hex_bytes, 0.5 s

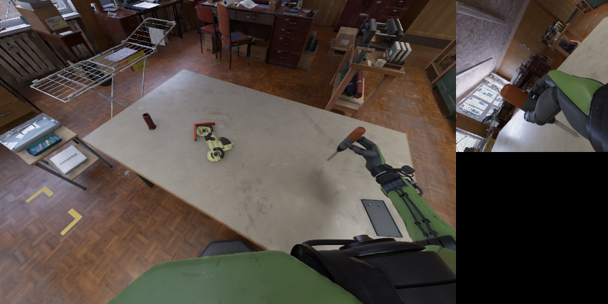R 521 497 419, -75 -1 67, 66 7 74, 28, tips 14 25 124, 24 68 125, 6 68 125, -10 43 56. Base. Head -5 54. Camera 1448, 0 81 59, 100 0 0

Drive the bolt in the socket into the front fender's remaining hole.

7037837EA7FE87C83BDB3800800800800800800800800800800800800800800800800800
